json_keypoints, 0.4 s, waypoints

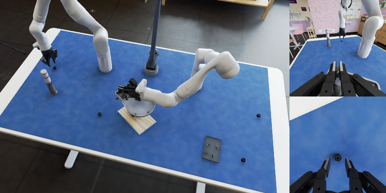R 160 -694 63, 0 -1 -100, -94 34 0, 38. L 383 -89 232, -25 -92 -30, -97 26 0, 7. Camera 1166 220 1309, -57 -13 -81, -24 97 2
{"right": {"points": [160.3, -693.7, 182.8, 187.7, -704.3, 62.9, 133.2, -684.4, 62.7]}, "left": {"points": [412.9, 21.9, 268.0, 370.3, -85.0, 231.6, 396.2, -92.0, 231.5]}}

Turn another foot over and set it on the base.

{"right": {"points": [160.1, -693.8, 182.8, 187.6, -704.3, 62.9, 133.1, -684.5, 62.7]}, "left": {"points": [413.0, 22.0, 265.5, 370.2, -84.9, 229.0, 396.7, -92.0, 228.9]}}
